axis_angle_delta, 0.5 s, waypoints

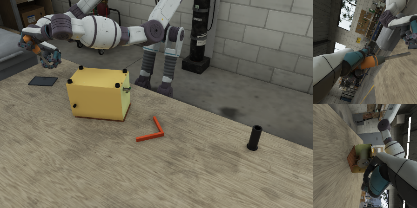R 744 -258 157, 71 41 -57, -35 91 21, 0, tips 24 49 133, 28 65 135, 9 55 84. L 923 -189 327, 54 -40 -74, 17 91 -37, 0, tips 85 -117 98, 31 -39 87, 7 -40 73. Base. Camera 1609 871 856, -71 -39 -58, -48 88 0

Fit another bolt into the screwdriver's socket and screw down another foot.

right position: 2.7 4.0 3.6; rotation: 0.16 -0.92 0.36 21.4; gripper: 0.0; thumb: 0.0 0.3 -0.1; index: 0.0 -0.2 -0.1; middle: 0.0 0.0 0.0
left position: -0.1 0.0 0.0; rotation: 0.26 0.97 0.03 0.4; thumb: -0.2 0.0 0.1; index: 0.1 0.0 -0.6; middle: 0.0 -0.5 -0.3
base: 0.0 0.0 0.0
